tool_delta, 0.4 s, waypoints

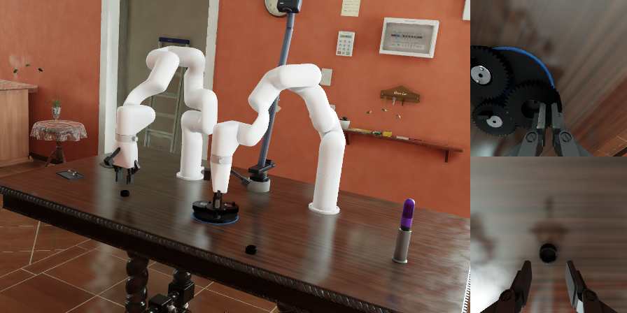R -392 571 1886, 0 100 0, -88 0 48, 48. L -14 569 1669, -1 100 1, 6 1 -100, 8. Camera 649, 2 23 97, 100 -9 0

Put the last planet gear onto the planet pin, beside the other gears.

R500500500500500500501 L500500513500500500492
